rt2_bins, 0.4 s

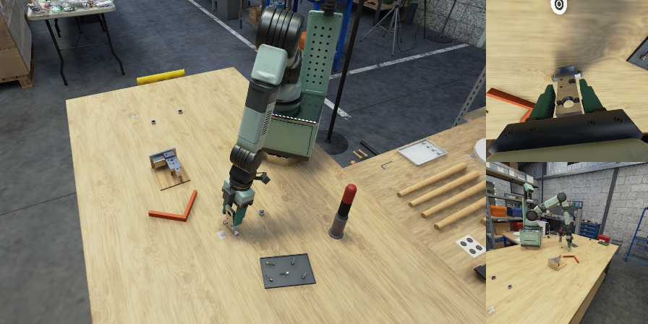R 449 -59 69, 20 -13 -97, 55 84 0, 48. Camera 1030 166 841, -71 -24 -66, -32 95 1

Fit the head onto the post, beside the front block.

0 125 130 133 101 86 131 126
